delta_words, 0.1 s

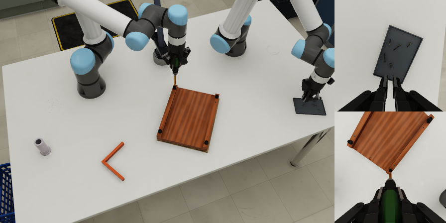R 39 1001 923, -1 100 1, -93 0 -36, 28. L 679 1154 845, 0 100 0, 27 0 -96, 10. Camera 1228, 0 83 55, 100 0 0

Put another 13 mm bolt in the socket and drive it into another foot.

R up 1 close 28
